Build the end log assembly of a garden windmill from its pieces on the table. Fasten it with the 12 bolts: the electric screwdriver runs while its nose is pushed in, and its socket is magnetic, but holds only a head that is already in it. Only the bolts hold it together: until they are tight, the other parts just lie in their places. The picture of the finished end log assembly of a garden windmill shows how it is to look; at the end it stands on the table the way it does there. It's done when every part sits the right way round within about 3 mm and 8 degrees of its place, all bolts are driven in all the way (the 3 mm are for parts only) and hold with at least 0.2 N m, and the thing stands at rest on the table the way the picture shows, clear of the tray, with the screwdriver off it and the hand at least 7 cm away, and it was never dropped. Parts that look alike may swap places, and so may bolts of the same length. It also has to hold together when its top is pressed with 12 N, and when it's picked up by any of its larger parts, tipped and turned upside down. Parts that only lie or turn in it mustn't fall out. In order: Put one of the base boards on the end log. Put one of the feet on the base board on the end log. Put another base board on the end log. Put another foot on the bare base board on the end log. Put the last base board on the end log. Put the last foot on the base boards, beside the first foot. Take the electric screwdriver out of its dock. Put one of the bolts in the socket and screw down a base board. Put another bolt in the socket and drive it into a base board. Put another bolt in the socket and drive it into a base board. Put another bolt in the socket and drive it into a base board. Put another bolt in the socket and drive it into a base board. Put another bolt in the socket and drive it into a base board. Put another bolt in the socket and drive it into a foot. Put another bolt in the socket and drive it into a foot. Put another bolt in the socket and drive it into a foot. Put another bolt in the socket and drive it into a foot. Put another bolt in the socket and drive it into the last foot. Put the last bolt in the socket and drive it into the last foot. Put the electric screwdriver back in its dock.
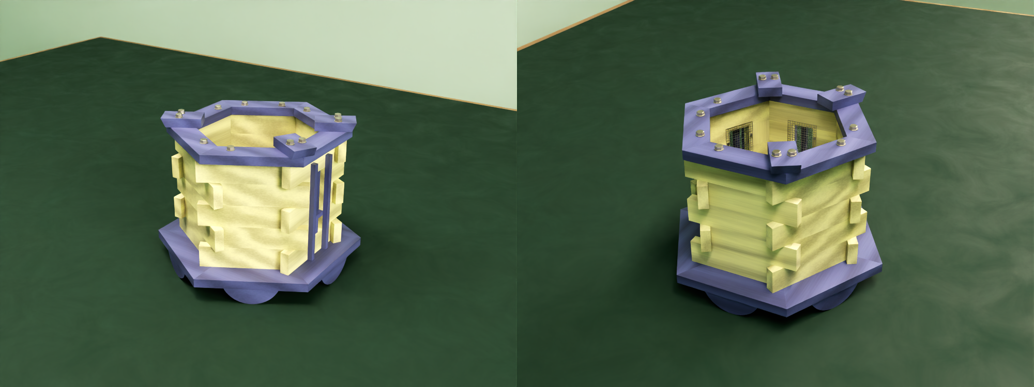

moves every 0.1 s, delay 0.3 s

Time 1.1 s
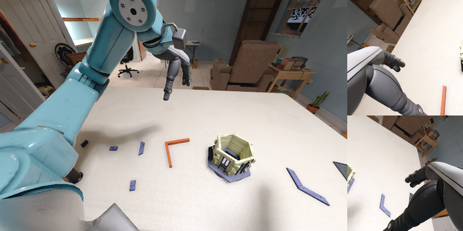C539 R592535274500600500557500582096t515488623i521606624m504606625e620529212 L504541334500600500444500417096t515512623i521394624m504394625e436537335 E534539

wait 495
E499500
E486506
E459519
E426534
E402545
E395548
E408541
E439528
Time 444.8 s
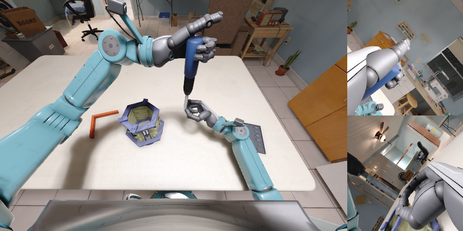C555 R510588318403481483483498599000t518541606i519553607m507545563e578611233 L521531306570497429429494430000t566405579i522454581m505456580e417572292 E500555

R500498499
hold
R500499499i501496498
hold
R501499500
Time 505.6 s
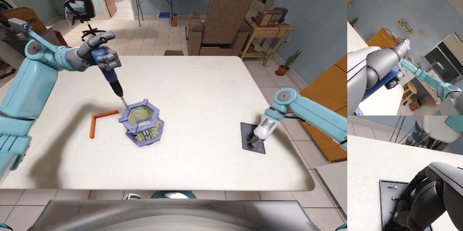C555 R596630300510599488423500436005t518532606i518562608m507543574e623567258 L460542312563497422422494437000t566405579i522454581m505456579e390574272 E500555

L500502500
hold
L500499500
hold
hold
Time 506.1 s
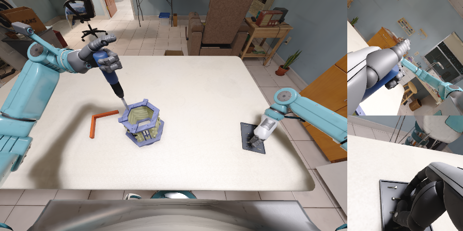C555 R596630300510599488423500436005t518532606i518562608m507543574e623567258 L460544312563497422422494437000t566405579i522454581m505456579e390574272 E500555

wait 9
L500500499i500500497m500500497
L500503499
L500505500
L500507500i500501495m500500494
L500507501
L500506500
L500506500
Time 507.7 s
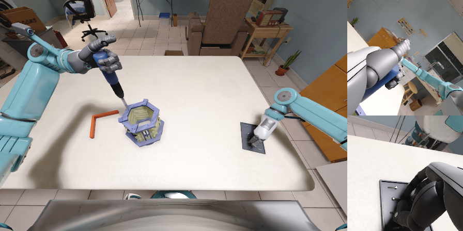C555 R596630300510599488423500436005t518532606i518562608m507543574e623567258 L460544312563498423423495437000t566405579i522454581m505456579e390575272 E500555

L500506501
L500507501
hold
L500507501
hold
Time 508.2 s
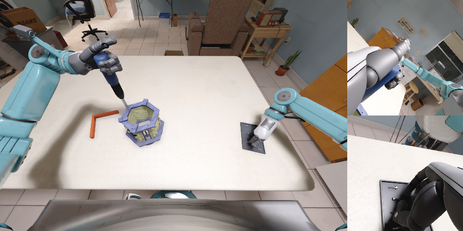C555 R596630300510599488423500436005t518532606i518562608m507543574e623567258 L460545312563499423423495437000t566406579i521455580m505457579e390575272 E500555

L500508501
hold
hold
hold
hold
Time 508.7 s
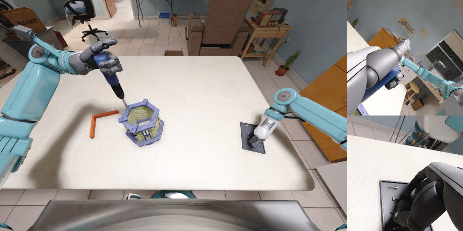C555 R596630300509599488423500436005t518532606i518562608m507543574e623567258 L460546312563500423423495437000t566406579i521455580m505457579e390575271 E500555

L500508502
hold
hold
hold
L500508501
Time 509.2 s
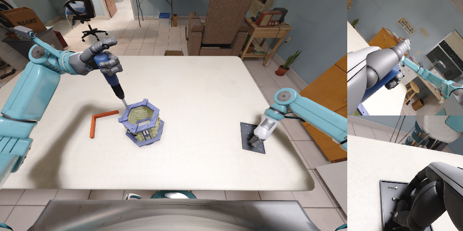C555 R596630300509599488423500436005t518532606i518562608m507543574e623567258 L460546312563500423423495437000t566406579i521455580m505457579e390575272 E500555

hold
hold
hold
hold
L500508501
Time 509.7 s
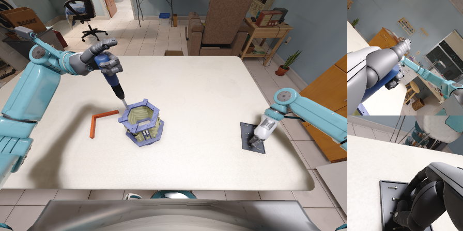C555 R596630300509599488423500436005t518532606i518562608m507543574e623567258 L460546312563500423423495437000t566406579i521455580m505457579e390575272 E500555

hold
hold
L500508502
hold
L500508501
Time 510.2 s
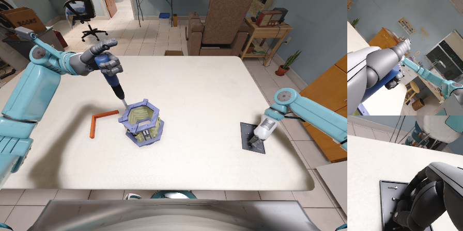C555 R596630300509599488423500436005t518532606i518562608m507543574e623567258 L460546312563500423423495437000t566406579i521455580m505457579e390575271 E500555

hold
hold
L500508502
hold
L500508501
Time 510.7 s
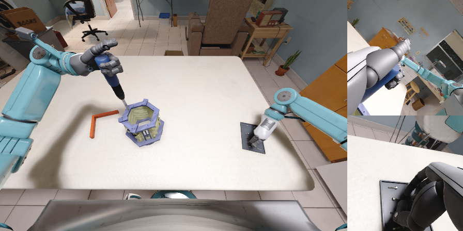C555 R596630300509599488423500436005t518532606i518562608m507543574e623567258 L460547312563500423423495437000t566406579i521455580m505457579e390575271 E500555

hold
hold
L500508502
hold
L500508501
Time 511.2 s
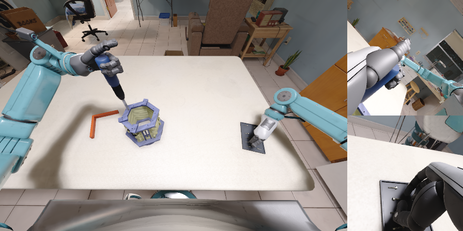C555 R596630300509599488423500436005t518532606i518562608m507543574e623567258 L460547312563500423423495437000t566406579i521455580m505457579e390575271 E500555

hold
hold
hold
hold
L500509501
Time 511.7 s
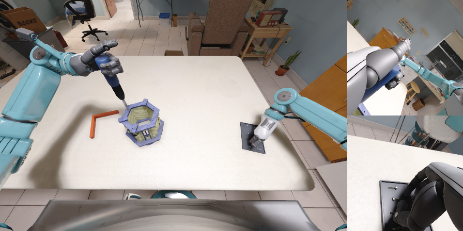C555 R596630300509599488423500436005t518532606i518562608m507543574e623567258 L460547312563501423423495437000t567406579i522454580m505457579e390575271 E500555

hold
L500508501
L500508502
hold
hold
hold
hold
L500509501
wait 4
Le540538504
hold
hold
hold
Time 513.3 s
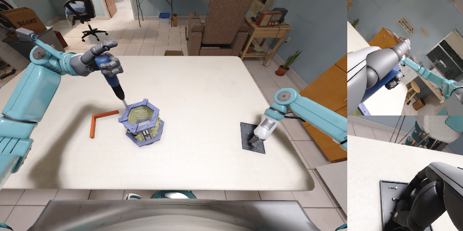C555 R596630300510599489423500436005t518532606i518562608m507543574e623567258 L460547312563501422422496437000t567406579i521454580m505457579e396580273 E500555

L499507502
L501503503
L506501502496501501500
L515501501497500506500
L524504500498500512500
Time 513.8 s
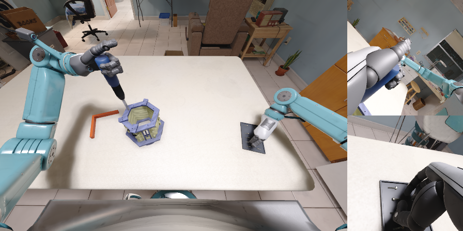C555 R596630300509599488423500436005t518532606i518562608m507543574e623567258 L460547312563501423423495437000t567406579i521455580m505457579e400584274 E500555

L531508499499500516500
L533511499499500518500
L532514499499499519500
L526513500499499515500
L514508501500500508500
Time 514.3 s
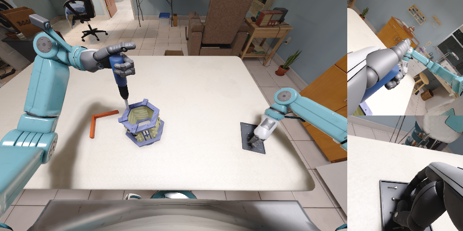C555 R596630300510599488423500436005t518532606i518562608m507543574e623567258 L472549312561514422426477437000t567406579i521455580m505457579e401579279 E500555

L505502501
L500495500m500500495
L497489500499499496500
L491483500500499489500
L487481500500500484500
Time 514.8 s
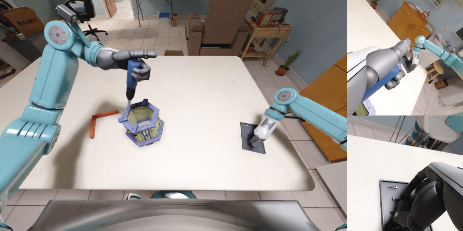C555 R596630300510599488423500436005t518532606i518562608m507543574e623567258 L479552312559522422430466437000t566406579i521455580m505457579e403575283 E500555

L485480500500500482500
L486480500500500482500
L488483500500501484500
L491488500500501488500
L495494500500500494500
